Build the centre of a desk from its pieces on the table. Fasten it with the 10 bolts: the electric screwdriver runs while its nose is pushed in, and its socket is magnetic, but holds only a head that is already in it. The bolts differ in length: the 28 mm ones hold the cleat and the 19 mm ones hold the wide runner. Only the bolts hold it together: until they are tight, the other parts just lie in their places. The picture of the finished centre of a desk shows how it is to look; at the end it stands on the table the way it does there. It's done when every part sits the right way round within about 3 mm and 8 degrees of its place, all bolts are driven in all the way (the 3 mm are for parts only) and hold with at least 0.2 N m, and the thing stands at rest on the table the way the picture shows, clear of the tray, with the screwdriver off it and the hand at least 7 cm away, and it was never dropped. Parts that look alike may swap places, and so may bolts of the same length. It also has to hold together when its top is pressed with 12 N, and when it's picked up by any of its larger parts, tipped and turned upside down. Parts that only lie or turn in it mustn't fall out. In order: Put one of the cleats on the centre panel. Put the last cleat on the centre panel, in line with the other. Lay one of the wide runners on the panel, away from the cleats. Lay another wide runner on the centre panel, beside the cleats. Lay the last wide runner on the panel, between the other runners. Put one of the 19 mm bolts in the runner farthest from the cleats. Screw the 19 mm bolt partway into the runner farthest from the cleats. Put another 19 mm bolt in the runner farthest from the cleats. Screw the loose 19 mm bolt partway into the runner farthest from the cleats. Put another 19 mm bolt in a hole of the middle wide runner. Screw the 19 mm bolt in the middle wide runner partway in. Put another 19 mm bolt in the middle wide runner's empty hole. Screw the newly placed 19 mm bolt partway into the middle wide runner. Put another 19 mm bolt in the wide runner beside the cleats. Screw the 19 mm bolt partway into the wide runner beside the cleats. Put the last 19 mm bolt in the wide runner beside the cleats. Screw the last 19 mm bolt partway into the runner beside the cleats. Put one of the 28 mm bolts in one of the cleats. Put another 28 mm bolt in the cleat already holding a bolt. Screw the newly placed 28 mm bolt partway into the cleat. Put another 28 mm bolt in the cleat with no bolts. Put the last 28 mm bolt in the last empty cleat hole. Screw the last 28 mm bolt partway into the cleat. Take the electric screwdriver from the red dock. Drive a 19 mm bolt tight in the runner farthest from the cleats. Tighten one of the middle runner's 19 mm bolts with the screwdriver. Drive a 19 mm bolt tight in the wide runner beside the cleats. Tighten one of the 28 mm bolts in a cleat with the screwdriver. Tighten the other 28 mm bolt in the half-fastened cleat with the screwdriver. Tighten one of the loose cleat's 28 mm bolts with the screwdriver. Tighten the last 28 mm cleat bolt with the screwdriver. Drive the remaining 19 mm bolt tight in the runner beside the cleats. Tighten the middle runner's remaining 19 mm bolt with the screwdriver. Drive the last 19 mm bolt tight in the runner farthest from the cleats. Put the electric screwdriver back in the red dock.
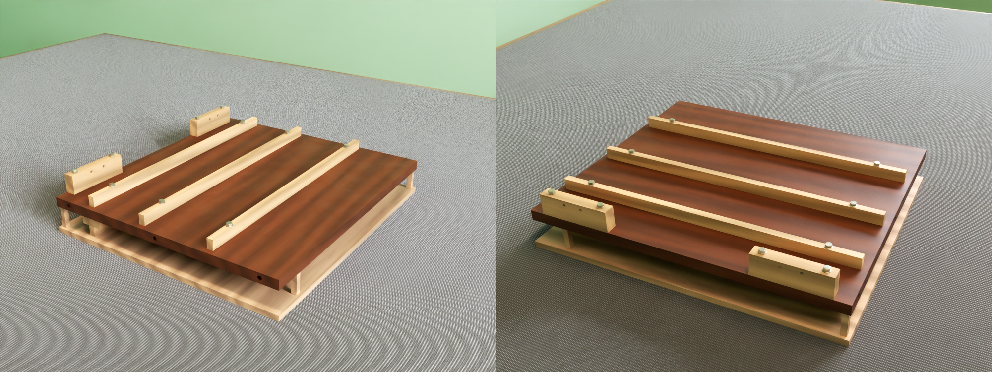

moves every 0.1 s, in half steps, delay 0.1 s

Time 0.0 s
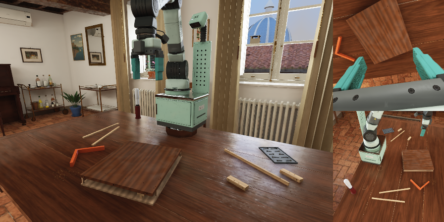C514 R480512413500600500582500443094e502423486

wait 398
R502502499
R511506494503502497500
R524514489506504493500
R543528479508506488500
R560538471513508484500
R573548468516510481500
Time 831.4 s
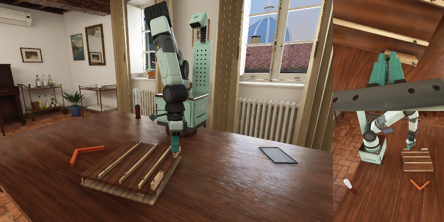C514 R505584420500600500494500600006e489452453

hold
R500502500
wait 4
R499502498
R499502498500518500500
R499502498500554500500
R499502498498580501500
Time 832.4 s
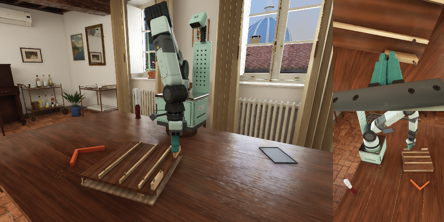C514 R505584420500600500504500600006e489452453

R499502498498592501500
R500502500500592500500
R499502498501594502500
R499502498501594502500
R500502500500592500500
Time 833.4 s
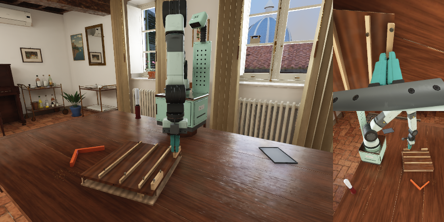C514 R505584420500600501598500481006e505450451

R500502500498594501500
R500502500498592501500
R499502498500590500500
R499502498500590500500
R499502498501590502500
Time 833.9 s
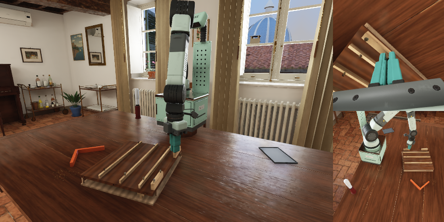C514 R505584420501600501549501413006e512450450

R500502500499590503500
R500502500498592501500
R500502500498592501500
R500502500500594500500
R500502500500590500500
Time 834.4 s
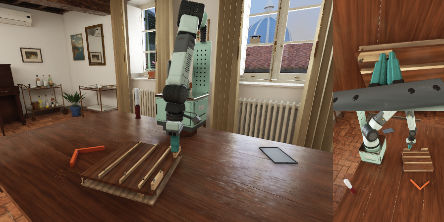C514 R505584420500600500465500407006e521451450

R500502500500590500500
R500502500500590500500
R500500500500590500500
R500502500501590502500
R500502500501592502500
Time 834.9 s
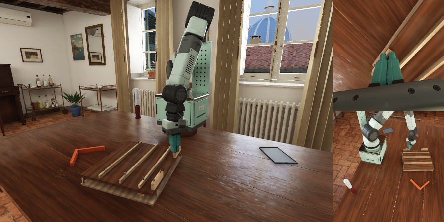C514 R505584420501600500406501466006e530454450

R500502500498592501500
R500502500498590501500
R500502500500592500500
R500502500500590500500
R500502500500580500500
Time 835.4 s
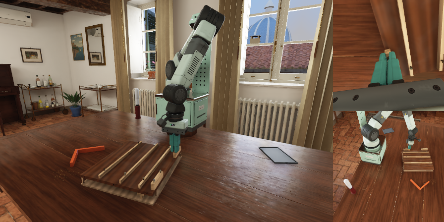C514 R505584420501600499413501549006e539458450

R500502500500546500500
hold
hold
hold
Re494496500
hold
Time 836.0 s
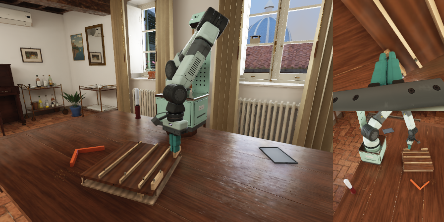C514 R505584420500600499431501573006e543460450

R500500500500500500514
R500500500500500500511
hold
hold
hold
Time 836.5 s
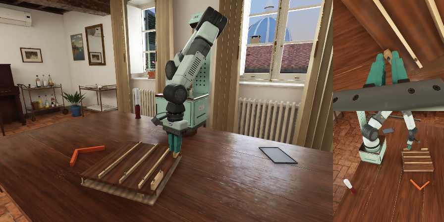C514 R505584420500600499431501573017e542459450

hold
hold
hold
hold
hold
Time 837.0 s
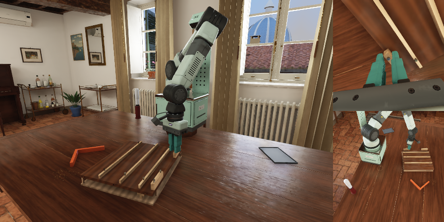C514 R505584420500600499431501573017e542459450

hold
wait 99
R500500500500496500500
R499496498500492500500
R499488498500484500500
R498478501500474500500
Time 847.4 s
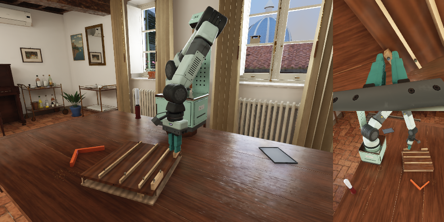C514 R505584420500600499428501569017e542459450

R490466508500470500500
R479458517500468500500
R462454529500470500500
R444452543500472500540
R431454554500474500540
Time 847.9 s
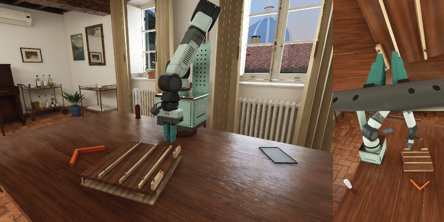C514 R498573425500600499412501547017e537450455

R424458559502474499540
R423460563502472499540
R427462568500472500500
R428464570501472502500
R427466568501474502500
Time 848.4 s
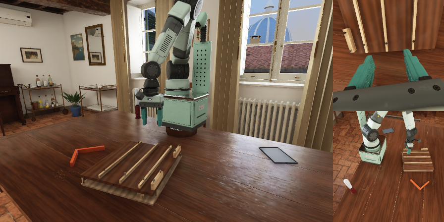C514 R479562442501600499403501523059e520437463

R425468567502474499500
R426468564502474499500
R425468561500474500500
R420470560500474500500
R422472564501476502500
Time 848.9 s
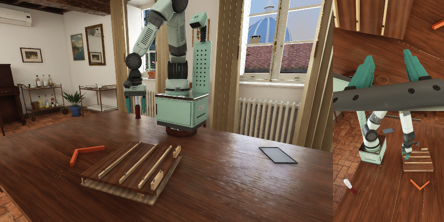C514 R461554459501600499400501500059e505429474

R430472569503476501500
R435472576502476499500
R439476583500476500500
R447478586500478500500
R452480587500478500500
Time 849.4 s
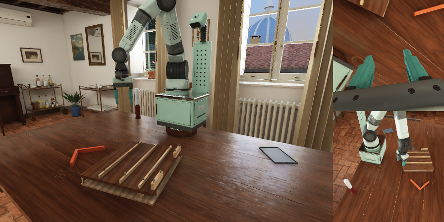C514 R440546482501600499403501475059e493425485

R458480591501476502500
R468480596503476501500
R477482598502478499500
R483484603500476500500
R489486600500476500500
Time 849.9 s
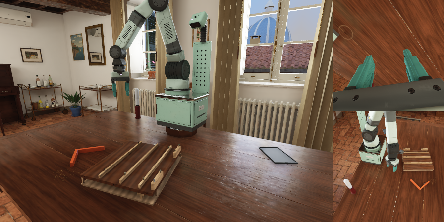C514 R432541508501600500411500455059e486422497

R492486603502476499500
R499486603502476499500
R503486604500474500500
R507486602500474500500
R509486603501474502500
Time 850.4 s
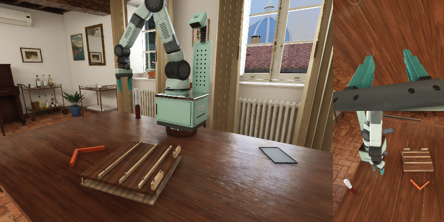C514 R431537536501600499424500435059e483420510

R508488606503472501500
R506492605502472499500
R504492607502472499500
R505494603500472500500
R507494604500470500500
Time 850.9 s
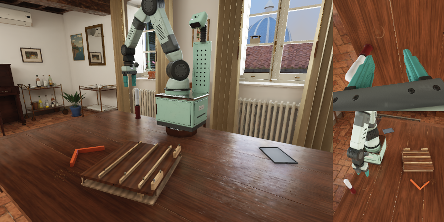C514 R434534565500600500444500417059e479421521

R511494603502470499500
R512498600502472499500
R517502594500474500500
R515512580500478500500
R511524556502482499500
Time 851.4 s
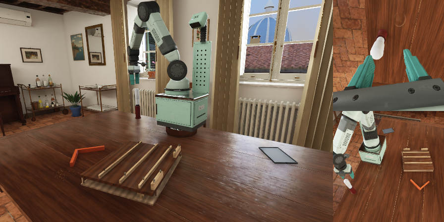C514 R438533592500600500467500406059e471425534

R505530530502490499500
R501530515
R500524504
R499514498
hold
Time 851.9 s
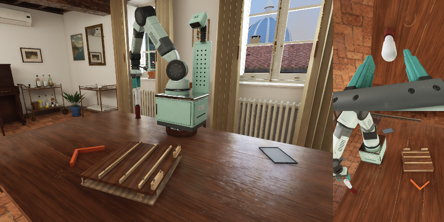C514 R439540597501600500473501404059e466429541

hold
R500500500
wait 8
R500504500
R500518500
R500534500
R500552500
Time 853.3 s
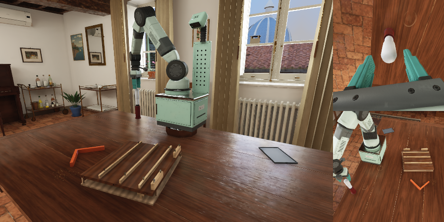C514 R439542597501600501473501404059e465430542

R502564499e467528521
R502562499
R500548500
R500530500
R500520500
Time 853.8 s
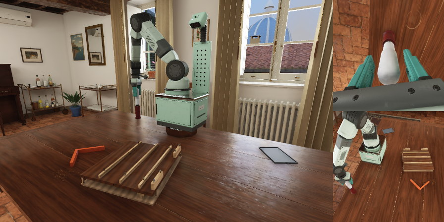C514 R439557597501600500473501404059e458436547

R500512500
R500506500
R500502500
R500502500500500500460
R500500500500500500460
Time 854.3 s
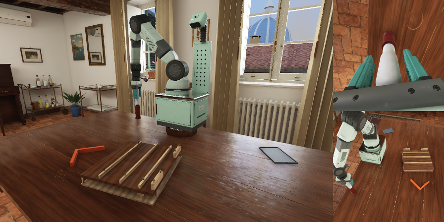C514 R439560597501600501473501404059e457438549

R500500500500500500460
R500500500500500500460
R500500500500500500462
hold
hold
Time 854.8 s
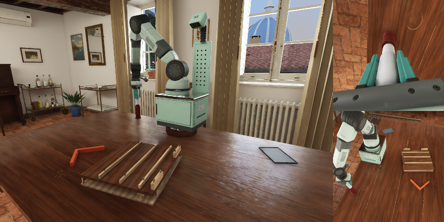C514 R439560597501600500473500404034e457438549

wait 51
R501498502
R501496502
R501490502
R500482500
R500472500
R500458500
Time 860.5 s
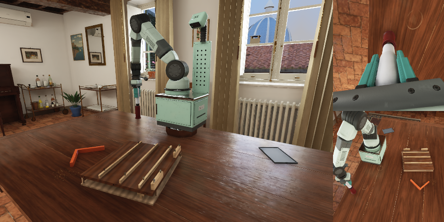C514 R439558597501600501473501404034e457437548

R498440501
R499426498
R499418496
R496418491500498500500
R486428475500494500500
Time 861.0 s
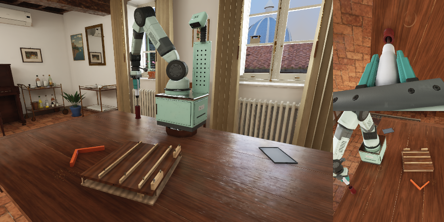C514 R439540597501600501473501404034e465430541

R477444457500490500500
R471462434500484500500
R464476415500480500500
R462482405498480501500
R464486405498480501500
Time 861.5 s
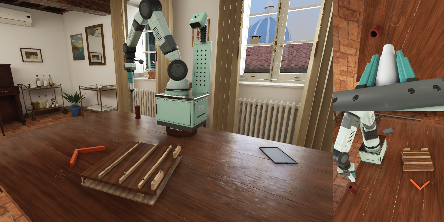C514 R431528580501600501486501401034e474423531

R466488404500478500500
R466488399500478500500
R470490398500480500500
R472490397498480501500
R476492398498480501500
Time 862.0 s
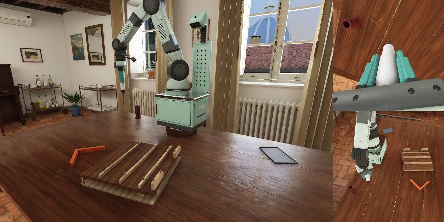C514 R422525553500600501506501400034e480420522

R479492399500482500500
R480494396500480500500
R482494398498480501500
R488496395498482501500
R490498395500482500500
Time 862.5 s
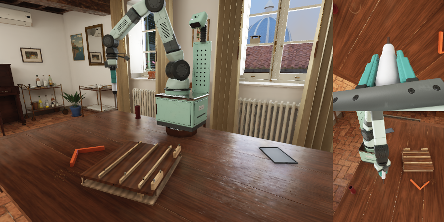C514 R416524525500600501524501403034e483420515

R493500396500480500500
R495500397500482500500
R499502396500482500500
R500504393498482501500e497510458
R503504396498482501500
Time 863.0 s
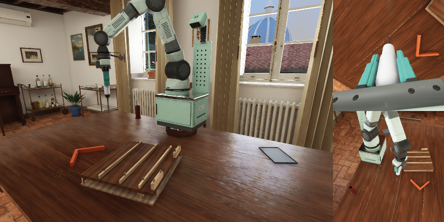C514 R414525496500600501541501409034e482421507

R507504395500482500500
R510506396500482500500
R512506397500482500500
R514508396500482500500
R517510397498482501500
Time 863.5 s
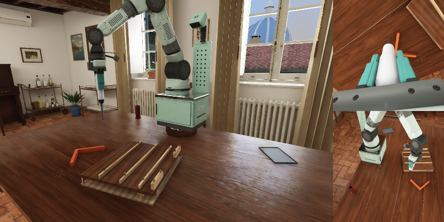C514 R416527468500600501556501417034e480425495

R520514396498482501500
R523514397500482500500
R526514398500482500500
R529514401498482501500
R532514404497482499500
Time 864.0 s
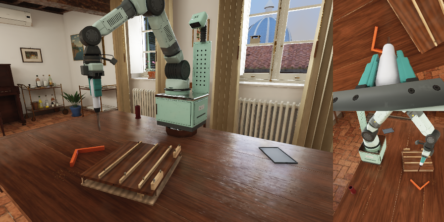C514 R422531439500600501569501428034e479431482

R532514404500484500500
R536516403500484500500
R539518406500482500500
R544518406498482501500
R547518409498482501500
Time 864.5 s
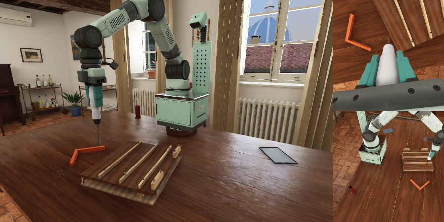C514 R431536413500600501580501440034e479440469

R546518414500482500500
R542520420500484500500
R530518439500488500500
R518514463
R510510481497496499500
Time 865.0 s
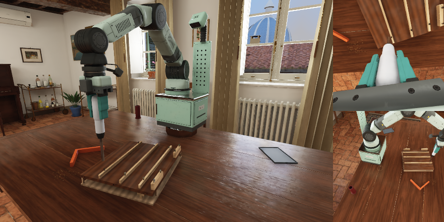C514 R442541393499600501587501452034e481451457

R502506495
R498502501500500500500
hold
hold
hold
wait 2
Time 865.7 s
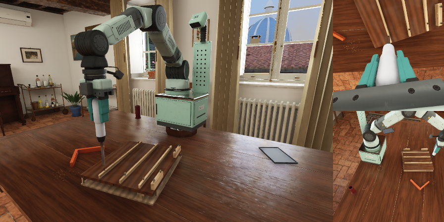C514 R442543391500600500588500452034e481453456

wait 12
R500502500
R500506500
R500508500
R500510500
R500510500
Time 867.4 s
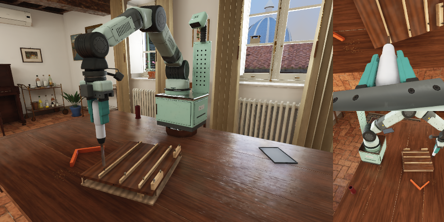C514 R442544391500600500588500452034e481453455

R500510500
R500510500
R500510500
R500510500
R501510502
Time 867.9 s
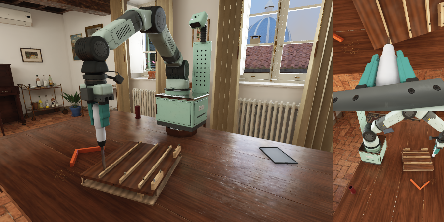C514 R442547391500600501588500452034e481454455

hold
hold
R502508499
hold
R499508498
